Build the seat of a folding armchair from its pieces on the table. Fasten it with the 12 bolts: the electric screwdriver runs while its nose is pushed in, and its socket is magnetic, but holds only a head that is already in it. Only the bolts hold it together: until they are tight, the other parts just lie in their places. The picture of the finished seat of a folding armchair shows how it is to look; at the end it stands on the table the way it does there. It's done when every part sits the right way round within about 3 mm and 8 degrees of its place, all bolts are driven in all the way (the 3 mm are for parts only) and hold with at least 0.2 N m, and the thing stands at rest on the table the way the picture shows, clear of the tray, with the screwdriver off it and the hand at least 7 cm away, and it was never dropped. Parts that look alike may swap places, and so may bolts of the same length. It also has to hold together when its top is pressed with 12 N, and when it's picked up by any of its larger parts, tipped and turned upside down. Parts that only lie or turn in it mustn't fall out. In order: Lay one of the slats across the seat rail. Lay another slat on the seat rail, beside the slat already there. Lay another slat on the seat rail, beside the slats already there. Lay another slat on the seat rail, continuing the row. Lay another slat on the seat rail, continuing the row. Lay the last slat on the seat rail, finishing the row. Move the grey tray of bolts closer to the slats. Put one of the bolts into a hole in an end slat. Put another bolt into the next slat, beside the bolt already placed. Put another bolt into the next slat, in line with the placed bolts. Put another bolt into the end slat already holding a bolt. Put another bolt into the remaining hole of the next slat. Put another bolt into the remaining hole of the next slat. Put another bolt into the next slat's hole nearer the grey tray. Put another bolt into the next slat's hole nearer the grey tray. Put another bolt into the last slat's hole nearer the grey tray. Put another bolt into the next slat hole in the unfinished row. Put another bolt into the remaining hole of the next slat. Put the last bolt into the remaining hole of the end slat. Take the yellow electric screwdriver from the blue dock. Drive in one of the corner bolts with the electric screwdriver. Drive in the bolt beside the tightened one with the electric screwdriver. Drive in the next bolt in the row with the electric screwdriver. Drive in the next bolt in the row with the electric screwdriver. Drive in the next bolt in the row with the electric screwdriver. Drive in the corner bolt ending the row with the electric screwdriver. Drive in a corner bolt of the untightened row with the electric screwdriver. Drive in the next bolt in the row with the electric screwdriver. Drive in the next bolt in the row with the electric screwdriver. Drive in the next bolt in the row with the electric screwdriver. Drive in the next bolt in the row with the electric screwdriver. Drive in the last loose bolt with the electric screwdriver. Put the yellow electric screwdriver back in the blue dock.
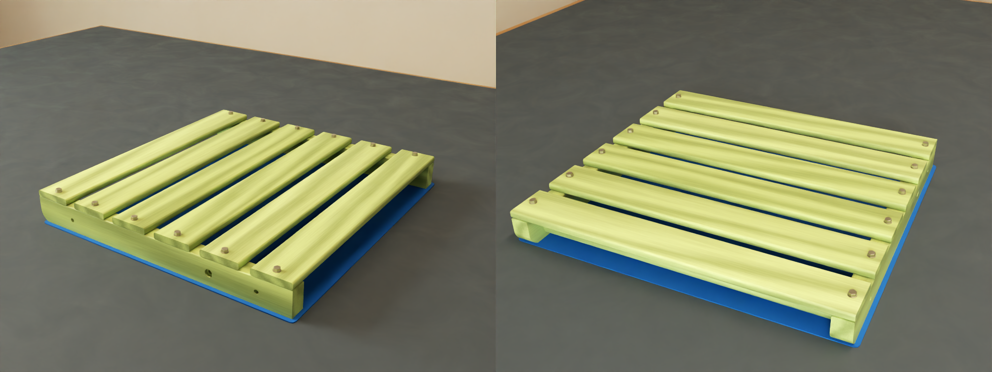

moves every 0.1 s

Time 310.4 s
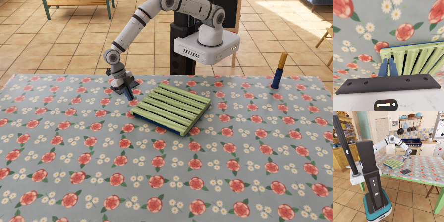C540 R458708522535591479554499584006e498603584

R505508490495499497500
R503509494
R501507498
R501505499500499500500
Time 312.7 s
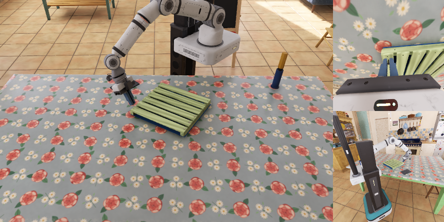C540 R459713520537590477553500585006e497608582

R500506497
R499505498
R499505499
R500504499
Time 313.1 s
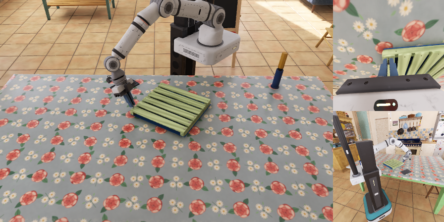C540 R458715519537590477553500585006e497610581

R500504499
R500503500
R500503500
R500502501
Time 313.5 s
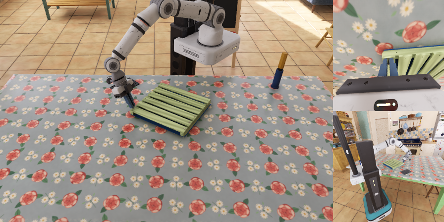C540 R458716519537590477553500585006e496611581

R500502500
R500500500
hold
hold
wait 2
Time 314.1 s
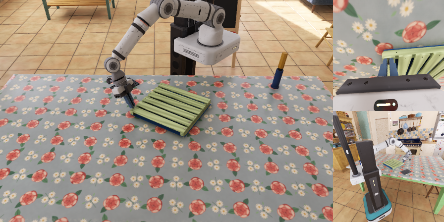C540 R458716519537590477553500585006e496611581

hold
hold
R500500501
hold
R500500501
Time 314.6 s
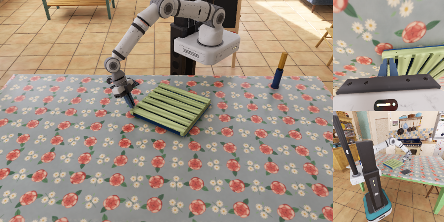C540 R458716519537590477553500585006e496611581

R499500500
R499501499
R499501498
R500501498
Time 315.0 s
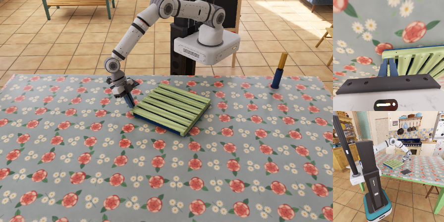C540 R458716519537590477553500585006e496612581

R501501499
R501501500
R501501501
hold
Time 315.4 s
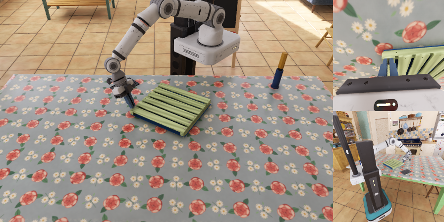C540 R459717519537590477553500585006e496611581

R499500500
hold
R500501499
R500501500
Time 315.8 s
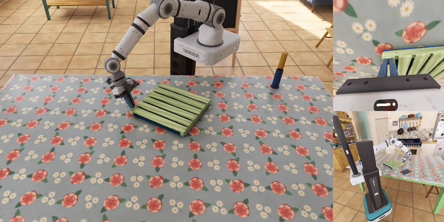C540 R458717519537590477553500585006e496611581

hold
hold
hold
hold
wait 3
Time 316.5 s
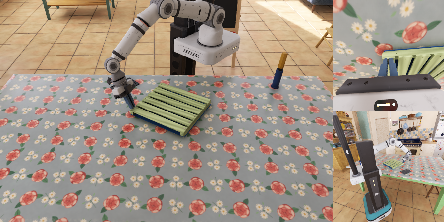C540 R458717519537590477553500585006e496612581

hold
hold
hold
hold
hold
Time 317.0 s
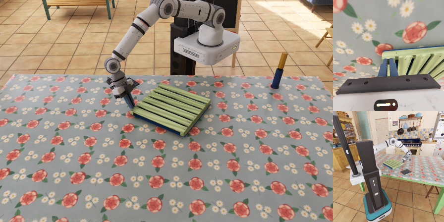C540 R458717519537590477553500585006e496612581

R500501500
R500501500500500500514
R500501500500500500506
hold
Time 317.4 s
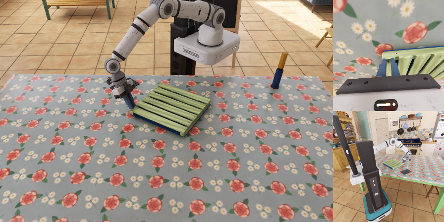C540 R458717519537590477553500585012e496612581

hold
R500499500
R500495500
R500489501501500500500
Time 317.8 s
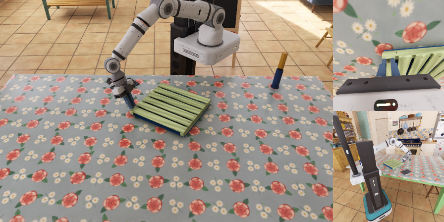C540 R458716519537590477553500585012e496611581

R500483504504501502500
R498480509508501506500
R495483520515503510500
R492488530521505513500
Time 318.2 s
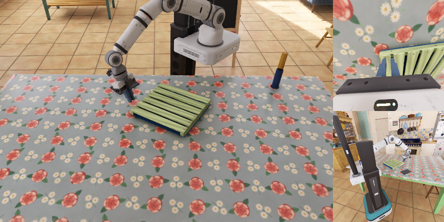C540 R457710523530595486555495584012e500604582

R490494536525506515500
R490498537525506517500
R490501536524506519500
R490502535523505521500
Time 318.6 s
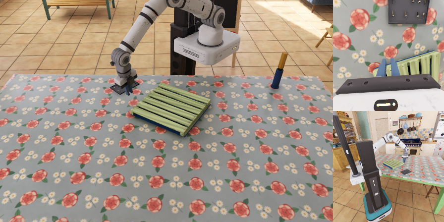C540 R452708539503598520566483573012e505598580

R490504535522503523500
R490505536521501524500
R489505537519500525500
R488506539517499525500
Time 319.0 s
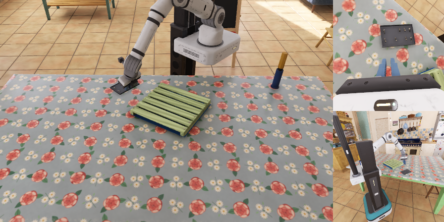C540 R448710553473585545572488568012e509596577

R488509541515497525500
R489511541512495523500
R491512536508495519500
R493511531505495514500
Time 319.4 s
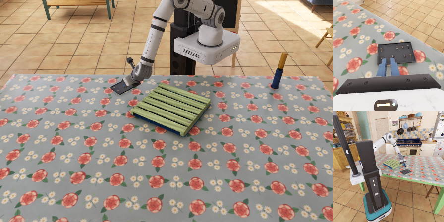C540 R444714568448567553570499571012e510598576

R495510523503496509500
R496509517502497506500
R497509511
R498508508501500501500
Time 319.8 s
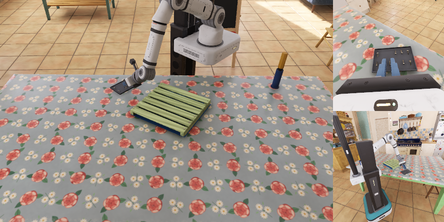C540 R442718575441562552568503574012e508600576

R498506505
R499505503
R500504501501500500500
R500503501
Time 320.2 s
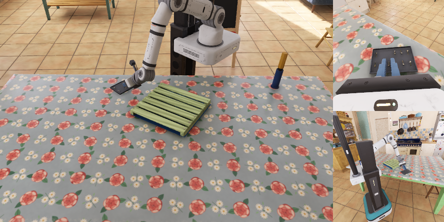C540 R442720576441561553568502573012e507602576

R500502500501500499500
hold
R500501500
R500500500500501500500
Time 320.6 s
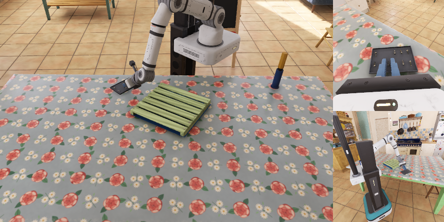C540 R442721576442561553568501573012e506602576

R500500500
hold
hold
hold
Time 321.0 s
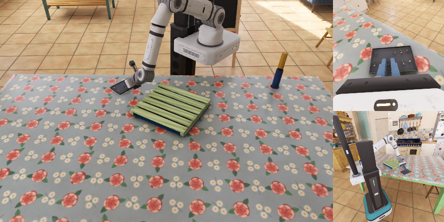C540 R442720576442561554569501573012e506603576

hold
hold
hold
hold
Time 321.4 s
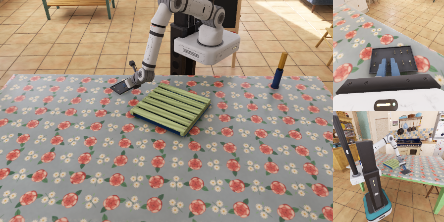C540 R442720576442561554569501573012e506603576

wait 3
R500501500
R500503500500498500500
R499505500
R499506500501498500500
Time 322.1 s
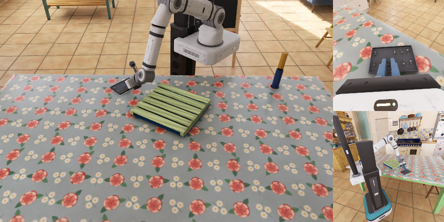C540 R441722576441561553567501574012e506603576

R499505500
R500504500
R500503500
R500503500
